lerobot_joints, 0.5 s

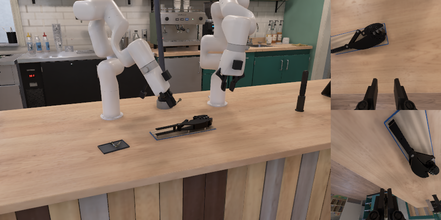R joints 54 -13 -32 146 33 24 116, 473 -127 948, 26 46 -85, -85 52 3, 5. L joints 39 2 -17 113 8 67 11, 488 133 997, -8 -10 -99, 12 99 -11, 30. Camera 1464 -474 1268, -90 29 -32, 31 95 -1
{"right_j1.pos": 54.1, "right_j2.pos": -13.4, "right_j3.pos": -32.0, "right_j4.pos": 145.6, "right_j5.pos": 32.7, "right_j6.pos": 23.9, "right_j7.pos": 115.5, "right_grip.pos": 5, "left_j1.pos": 38.8, "left_j2.pos": 1.8, "left_j3.pos": -17.4, "left_j4.pos": 113.2, "left_j5.pos": 7.9, "left_j6.pos": 67.5, "left_j7.pos": 10.9, "left_grip.pos": 34}

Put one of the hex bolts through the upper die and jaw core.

{"right_j1.pos": 61.2, "right_j2.pos": -11.4, "right_j3.pos": -33.7, "right_j4.pos": 144.3, "right_j5.pos": 45.7, "right_j6.pos": 18.7, "right_j7.pos": 106.2, "right_grip.pos": 0, "left_j1.pos": 38.2, "left_j2.pos": 7.6, "left_j3.pos": -17.1, "left_j4.pos": 105.3, "left_j5.pos": 18.6, "left_j6.pos": 71.9, "left_j7.pos": 26.8, "left_grip.pos": 34}
